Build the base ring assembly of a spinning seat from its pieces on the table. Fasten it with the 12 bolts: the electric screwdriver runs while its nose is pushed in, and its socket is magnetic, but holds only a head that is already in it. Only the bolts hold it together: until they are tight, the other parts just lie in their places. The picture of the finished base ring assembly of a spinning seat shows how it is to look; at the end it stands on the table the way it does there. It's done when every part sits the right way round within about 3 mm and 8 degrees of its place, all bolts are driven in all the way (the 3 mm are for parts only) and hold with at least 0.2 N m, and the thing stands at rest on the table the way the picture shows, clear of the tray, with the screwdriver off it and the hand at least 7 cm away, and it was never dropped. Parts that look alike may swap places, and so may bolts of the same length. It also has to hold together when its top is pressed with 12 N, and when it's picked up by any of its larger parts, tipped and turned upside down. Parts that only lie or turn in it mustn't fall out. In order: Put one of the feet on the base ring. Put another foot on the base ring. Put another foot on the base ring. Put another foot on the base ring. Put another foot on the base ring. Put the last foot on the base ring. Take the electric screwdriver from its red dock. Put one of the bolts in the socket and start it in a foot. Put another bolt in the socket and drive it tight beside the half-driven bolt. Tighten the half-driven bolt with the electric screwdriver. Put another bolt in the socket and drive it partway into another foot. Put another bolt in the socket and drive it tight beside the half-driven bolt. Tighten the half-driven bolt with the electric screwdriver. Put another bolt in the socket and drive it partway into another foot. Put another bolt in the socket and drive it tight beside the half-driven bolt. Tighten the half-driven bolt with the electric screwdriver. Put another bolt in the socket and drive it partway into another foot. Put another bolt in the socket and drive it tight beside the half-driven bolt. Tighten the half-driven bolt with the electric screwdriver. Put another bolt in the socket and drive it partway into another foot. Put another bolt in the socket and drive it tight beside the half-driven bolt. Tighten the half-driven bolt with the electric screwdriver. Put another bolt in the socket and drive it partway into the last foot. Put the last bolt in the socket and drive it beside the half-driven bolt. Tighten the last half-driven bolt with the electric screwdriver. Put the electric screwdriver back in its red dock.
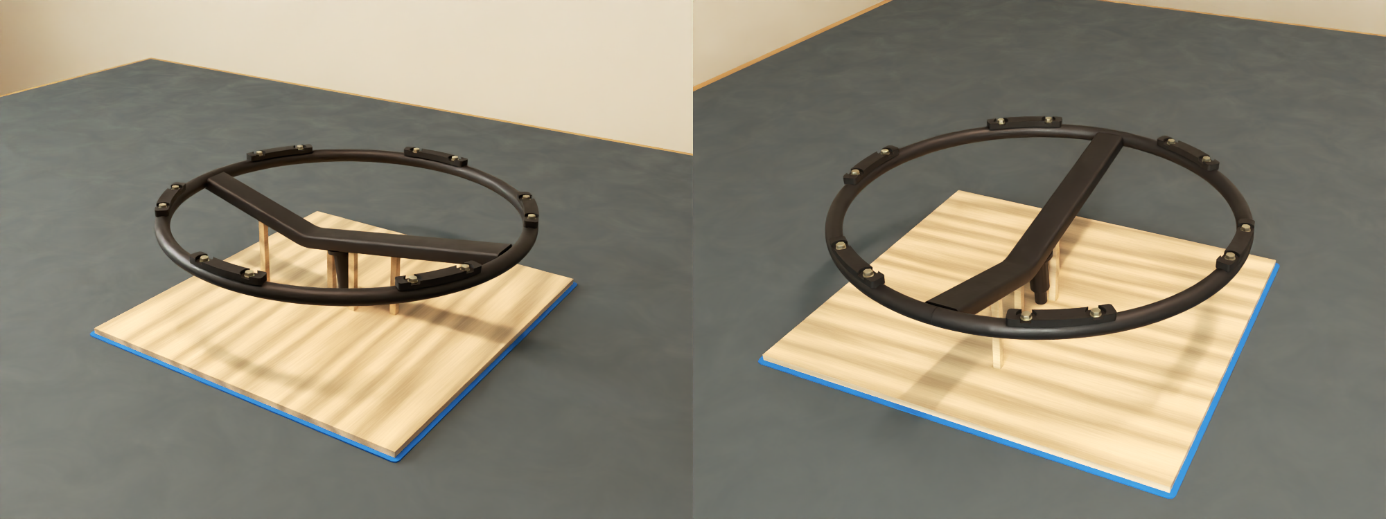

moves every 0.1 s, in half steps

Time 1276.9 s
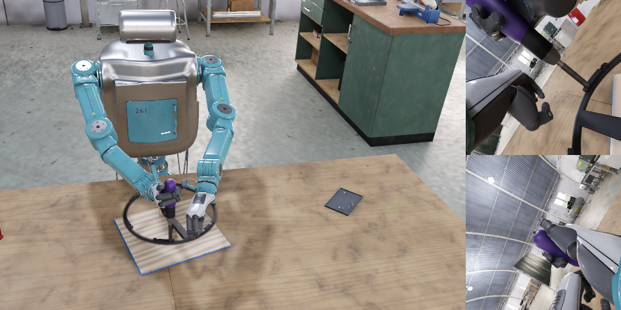C531 R477698527588460475471497404000t567595578i521530577m505528563e398704613 L484739523504591459525539589004t517466607i518439607m506457574e500694634

R499504502
R499500502501500498500
R499498502
R499496502
R499494502500500500500
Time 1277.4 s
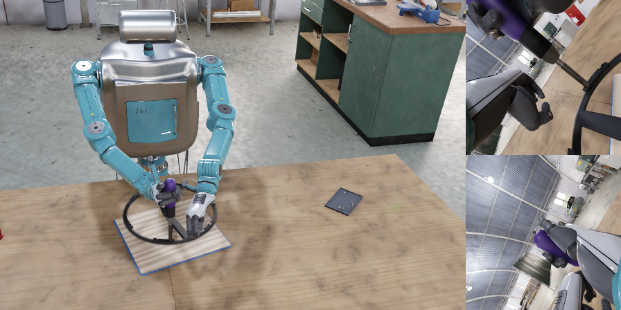C531 R477697527588460475471498404000t567595578i521530577m505528563e396704613 L484739523504591459525539589004t517466607i518439607m506457574e500694634

R500492500
R500486500e494492494
R501482503
R499486502
R498490499
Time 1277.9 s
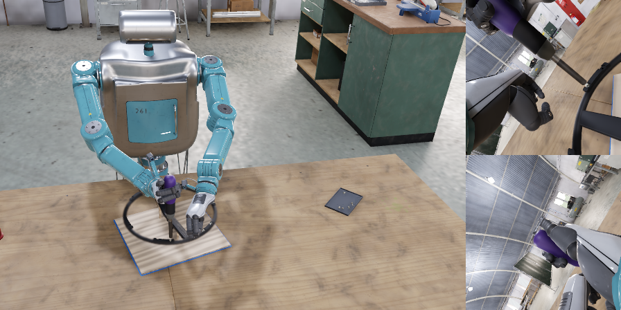C531 R477694527588460474471498404000t567595578i521530577m505528563e394704612 L484739523504591459525539589004t517466607i518439607m506457574e500694634

R499488497
R503486499
R502488501
R500488500
hold
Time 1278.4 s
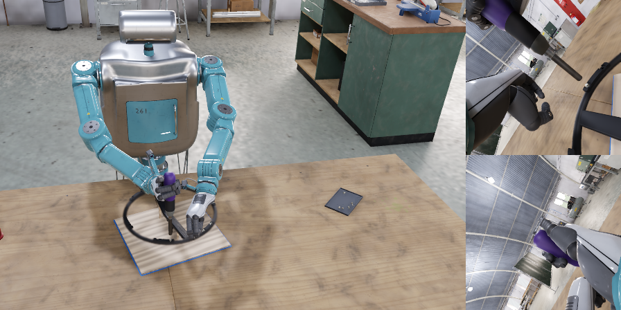C531 R477691527588460474471498404000t567595578i521530577m505528563e393703611 L484739523504591459525539589004t517466607i518439607m506457574e500694634

R500496500
hold
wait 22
R500494500
R502486501
R500476500
